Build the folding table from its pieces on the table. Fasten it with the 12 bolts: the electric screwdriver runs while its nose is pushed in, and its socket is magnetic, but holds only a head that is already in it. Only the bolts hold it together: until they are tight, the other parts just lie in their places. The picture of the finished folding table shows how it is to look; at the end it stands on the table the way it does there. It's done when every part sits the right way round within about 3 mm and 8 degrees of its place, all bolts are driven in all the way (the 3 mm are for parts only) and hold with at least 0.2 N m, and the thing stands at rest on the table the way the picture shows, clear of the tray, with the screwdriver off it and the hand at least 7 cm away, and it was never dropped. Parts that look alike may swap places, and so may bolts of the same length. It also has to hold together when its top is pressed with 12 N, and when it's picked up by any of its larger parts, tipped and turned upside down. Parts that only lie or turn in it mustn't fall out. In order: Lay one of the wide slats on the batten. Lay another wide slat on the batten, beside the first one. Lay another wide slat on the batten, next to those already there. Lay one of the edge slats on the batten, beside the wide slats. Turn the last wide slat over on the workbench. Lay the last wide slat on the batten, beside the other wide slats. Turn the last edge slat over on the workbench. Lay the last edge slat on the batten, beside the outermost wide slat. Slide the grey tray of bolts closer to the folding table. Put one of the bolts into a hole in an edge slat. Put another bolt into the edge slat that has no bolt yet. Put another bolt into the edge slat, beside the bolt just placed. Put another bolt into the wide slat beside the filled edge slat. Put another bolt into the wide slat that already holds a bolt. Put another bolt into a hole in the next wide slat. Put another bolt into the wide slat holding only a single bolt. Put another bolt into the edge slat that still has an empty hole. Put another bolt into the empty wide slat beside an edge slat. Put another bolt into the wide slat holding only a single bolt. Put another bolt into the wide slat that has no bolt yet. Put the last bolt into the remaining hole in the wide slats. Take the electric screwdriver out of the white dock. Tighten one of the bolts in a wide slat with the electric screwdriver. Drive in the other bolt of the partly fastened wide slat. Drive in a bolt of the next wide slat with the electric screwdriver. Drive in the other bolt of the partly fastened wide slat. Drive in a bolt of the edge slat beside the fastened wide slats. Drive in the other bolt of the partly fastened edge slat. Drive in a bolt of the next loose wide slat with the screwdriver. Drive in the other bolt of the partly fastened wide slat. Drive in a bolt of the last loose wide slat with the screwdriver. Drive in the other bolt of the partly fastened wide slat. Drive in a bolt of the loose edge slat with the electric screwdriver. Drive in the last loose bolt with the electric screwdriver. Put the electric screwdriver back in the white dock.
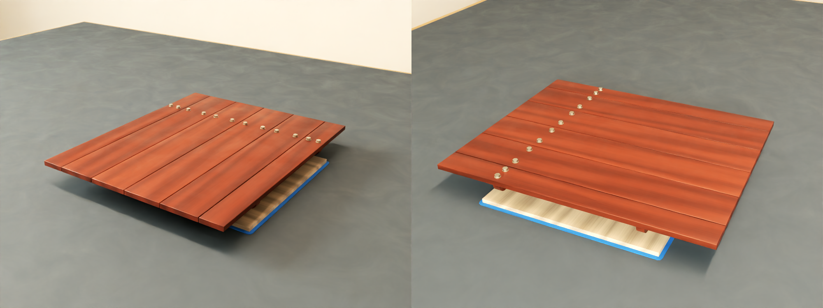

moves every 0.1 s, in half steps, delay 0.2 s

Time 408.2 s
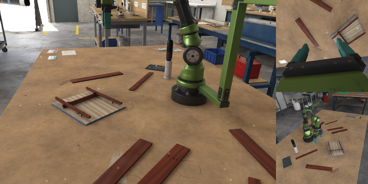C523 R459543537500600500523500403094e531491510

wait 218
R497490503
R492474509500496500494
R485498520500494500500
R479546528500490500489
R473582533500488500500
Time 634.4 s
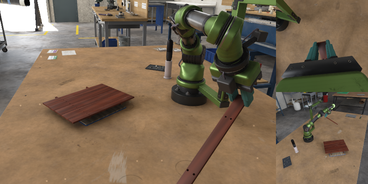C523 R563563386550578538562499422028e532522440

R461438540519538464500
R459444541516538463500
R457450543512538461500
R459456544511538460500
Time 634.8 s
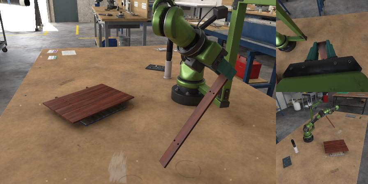C523 R554549395578555530536499407028e519516453

R463462546508536460500
R464468548504534458500
R463478546502534455500
R462488545499532454500
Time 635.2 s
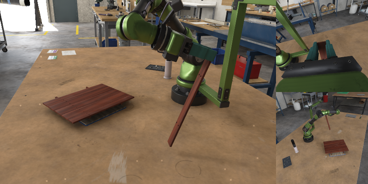C523 R545540405596527508508499400028e512509471

R460496543496530454500
R460506543495526453500
R462520545491522451500
R465530542489518455500
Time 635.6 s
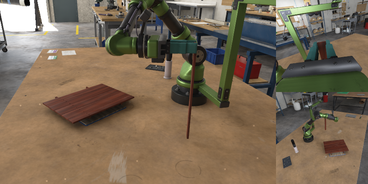C523 R537538414598492483483499401028e508506486

R468534534491512464500
R468534524494506477500
R464534516498502494500
R450536515502500509500
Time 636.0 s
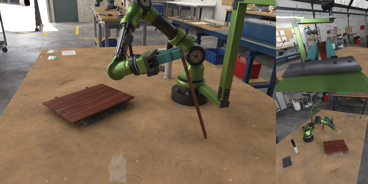C523 R529544423588461473471500404028e498515495

R434538521505500519500
R427542524511500532500
R427544524515500547504
R430544522516500554500
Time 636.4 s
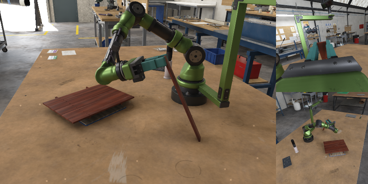C523 R517552427591469472470500404029e492523498

R434546521516500554500
R438546520516500554500
R446546519517500556500
R450550515517500556500
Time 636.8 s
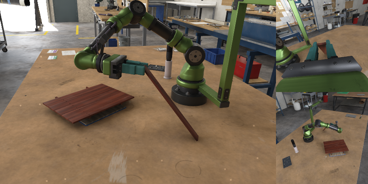C523 R502562431595508471471500404029e493522500

R453554512516500554500
R459556510516500554500
R462558510517500556500
R466560512517500556500e531464490
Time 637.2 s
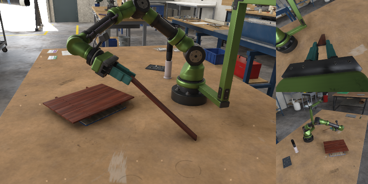C523 R491573435583549474471499404028e497517498

R469560513516500554500
R472562510516500554500
R476566509517500556500
R478572508517500556500
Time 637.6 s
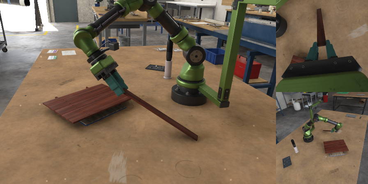C523 R484586437557580483471500404028e503509496

R481578505516500554500
R484572503514500548500
R488558502510500538500
R493550501508500525500
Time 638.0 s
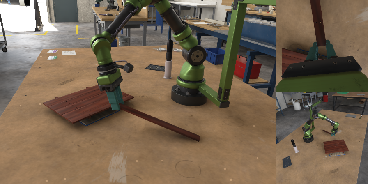C523 R480602439521598494471500404029e511503491

R493548501506498516500
R494544502502498512500
R498540501502500509500
R500528500502500506515
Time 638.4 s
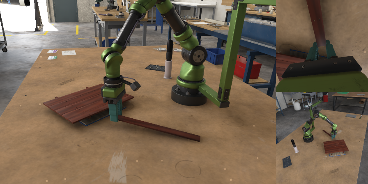C523 R478613439504600499471500404028e512503485

R502512499503500503511
R500502500
hold
hold
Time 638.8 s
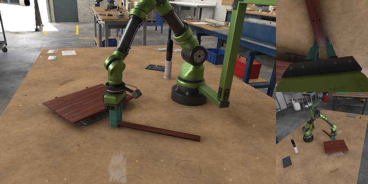C523 R478618439501600500471500404028e511505482

hold
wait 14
R502484499500494500500
R503462497500486500500
R511458494500464500500e515482521
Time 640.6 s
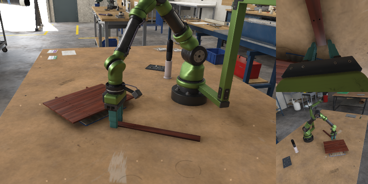C523 R478618439500600500471500404039e511505482

R522470492500440500504
R531484490500426500500
R534492488500422500500
R537496488500420500500
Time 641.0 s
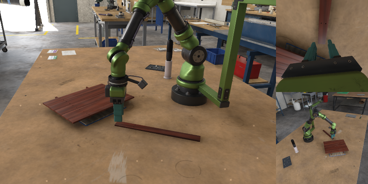C523 R481610438500600500504500400039e514501485

R537498488500420500500
R535500486500422500500
R534500488500422500500
R534500488502420499500e492504509
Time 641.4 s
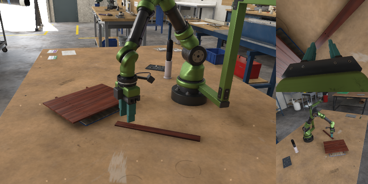C523 R489609435500600500560500420043e516500487

R534500488502420499503
R532502489500422500500
R531500487499422498500
R532500489500420500496
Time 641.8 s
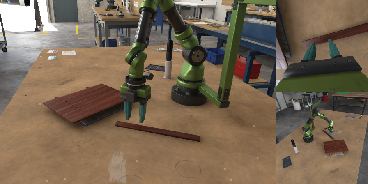C523 R496609433500600501595500468044e515501488

R532500492500420500497
R532500492500422500500
R532500492500422500500e488508505
R532500492500420500500
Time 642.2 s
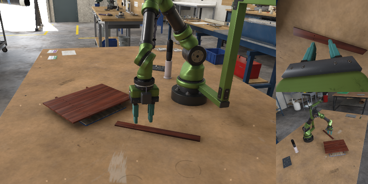C523 R503609430500600500596500527042e514501489

R532500492500420500500
R531500493502424499500
R529500492502428499504
R523502494500442500500
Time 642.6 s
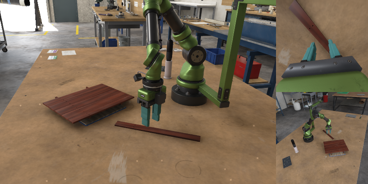C523 R510609429500600500564500577043e512503489

R516506497500460500497
R509506498500478500500
hold
R500500500499498498500
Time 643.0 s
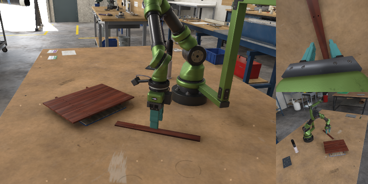C523 R514610428500600501533499594047e510504488

R500500500
hold
hold
hold
hold
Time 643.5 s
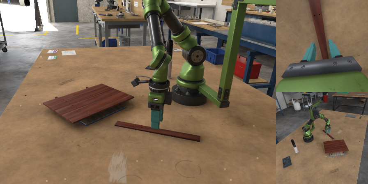C523 R515610428500600500529500596044e510504488

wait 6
R500504500500500500493
R498516501
R498526501
R498528501
R500524503
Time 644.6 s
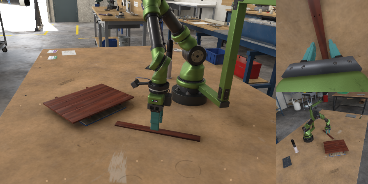C523 R514612428500600500529500596039e509505488

R500518500
R499514498
R499508498
R500506500
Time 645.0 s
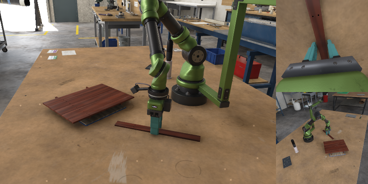C523 R514617428500600500529500596037e507507485

hold
hold
hold
hold
hold
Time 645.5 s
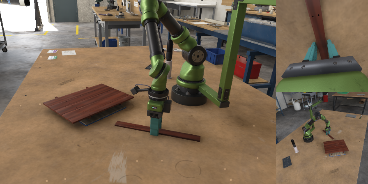C523 R514618428500600500529500596037e507508485

R500502500500500500503
R500500500500500500503
R500496500500500500503
R500496500500500500482
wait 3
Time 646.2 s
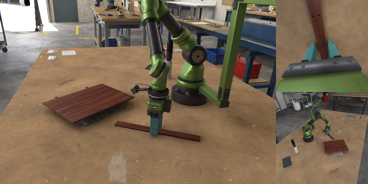C523 R514617428500600500529500596040e507507485

hold
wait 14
R500492500e498500507
R498470501500502500500
R494448502500510500500
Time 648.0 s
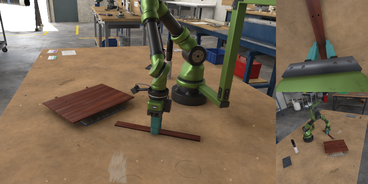C523 R514617428500600500529500596028e507507485

R484442508500530500500
R473450514500550500500
R469468515500558500500
R470484517498560501500
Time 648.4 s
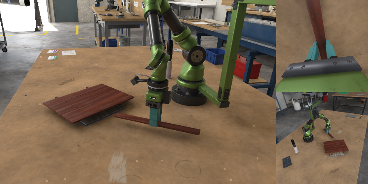C523 R513608429500600500539500592028e511503490

R470492517498562501500
R468492518498562501500
R467494517498562501500e509494508
R467496517500562503500
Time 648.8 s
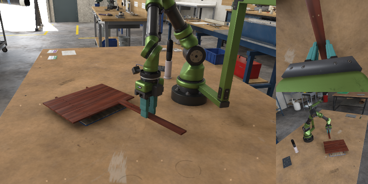C523 R506603432499600499576501565028e516499494

R468494518501562502500
R468492521501560502500
R467492522500560503500
R465492521500562503500
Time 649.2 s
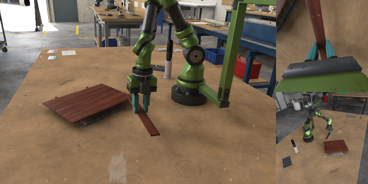C523 R499602436497600500597503524028e519497495

R465492521500562503500
R465492521501560502500
R465494521501560502500
R465496521501562502500
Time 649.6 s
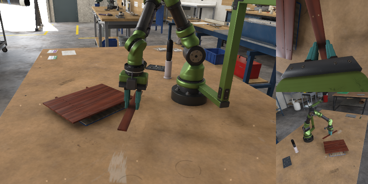C523 R491600441496600501597504477028e522495495

R465496521501562502500
R465498521501562502500e490504503
R465498524501560502500
R465498526501560502500
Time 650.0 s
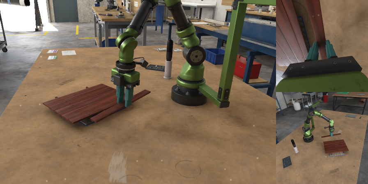C523 R484599445496600504577506436028e522495494

R466498525501562502500
R465498524501562502500
R462498523501562502500
R462498526501562502500
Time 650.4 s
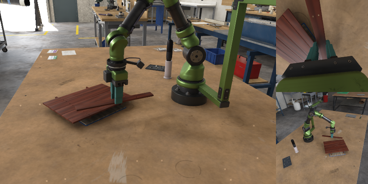C523 R476599451498600507539507408028e520497495

R460500527503560500500
R460502527502560499500
R462502529500562500500
R461502532501562502500
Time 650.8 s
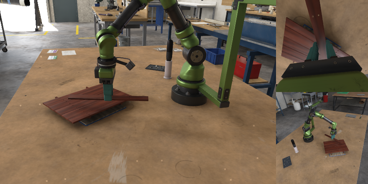C523 R468598456501600509494509401028e517498494

R459502531503560500500
R459502531502560499500
R458502534502562499500e475518510
R460502536502562499500
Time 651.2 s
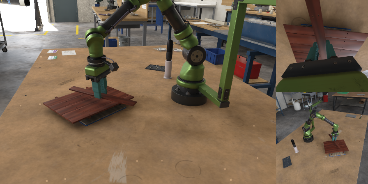C523 R459599463505600508450510414028e513501494

R458502534500560500500
R455500534500560500500
R454500538502562499500
R455502542502562499500
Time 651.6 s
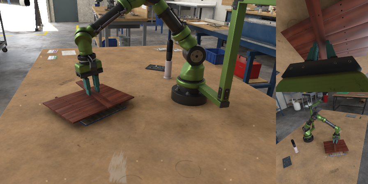C523 R450599470510599505417511446028e507505495

R456504544502560499500
R455506542500560500500
R453506541500562500500
R453504541499562498500
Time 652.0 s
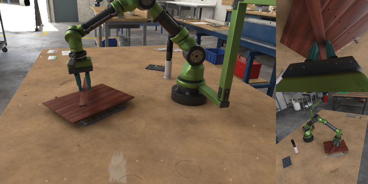C523 R441600478512599502402512484028e502511497

R455504540499560498500
R458506540499560498500
R459512539500558500500
R464520532500550500500
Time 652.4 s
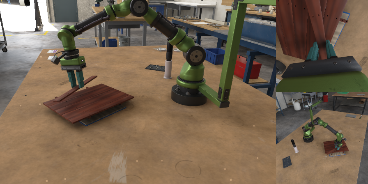C523 R430601488513599495407514535028e496518499

R477530519500532500500e481530515
R489532509500514500500
R497520503
hold
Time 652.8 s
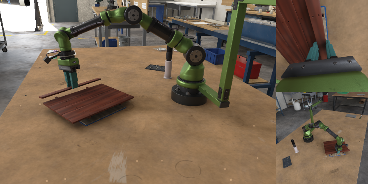C523 R423605494511599490426515566028e491525502

hold
hold
hold
hold
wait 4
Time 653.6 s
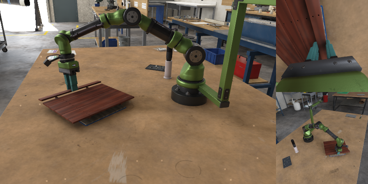C523 R423608495511599490427515567028e490526502

R503502500
R504504499
R502504499
R500504500
R500504500
R500504500
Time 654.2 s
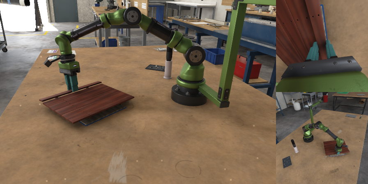C523 R423608495511599490427515567028e491526502

R500506500
R500506500
hold
hold
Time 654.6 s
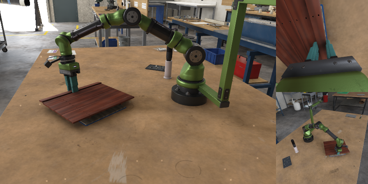C523 R423609495511599490427515566028e490526502

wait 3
R502502499500500500515
R500502500500500500504
R500500500499500498505
R500498500
R500496500
hold
hold
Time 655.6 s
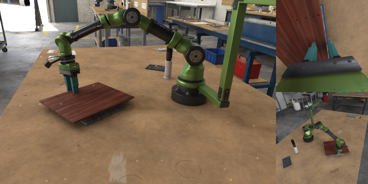C523 R423609495511599490427515566033e490527502

hold
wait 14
R498494501
R497484503
R502478509503500503490
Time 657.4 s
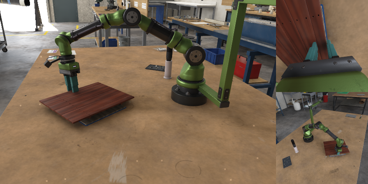C523 R423609495511599490427515566033e490526502

R516486523505500506500
R531496534506500508478
R537498539509502508500
R537498539510500510473
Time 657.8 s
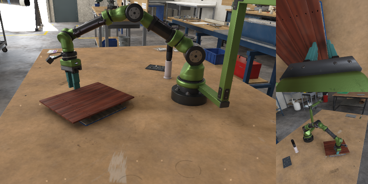C523 R424606497509599491426512567033e493522503

R536498538508500509500
R529502533506500508500
R517512520
R506518508503500500500
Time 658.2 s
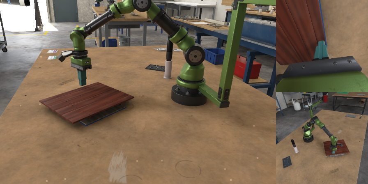C523 R432605505502600498426503567000e500512504

R501514502
R500510500
R498506501
R500506500
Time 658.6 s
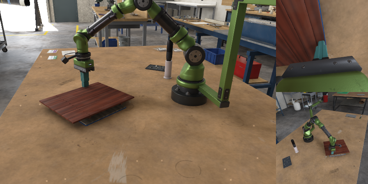C523 R434608508500600500426500567000e502511505

R502504499
R503504497
hold
R503502495
R503496495
R503492495
